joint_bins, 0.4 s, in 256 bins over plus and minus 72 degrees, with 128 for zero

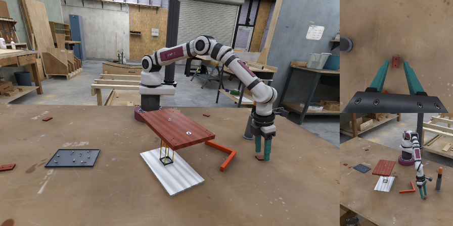R joints -41 64 61 1 54 107, 398 414 27, 0 26 -97, 100 0 0, 42. Camera 910 -54 407, -91 16 -38, 15 99 7

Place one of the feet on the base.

128 129 128 129 126 129 134
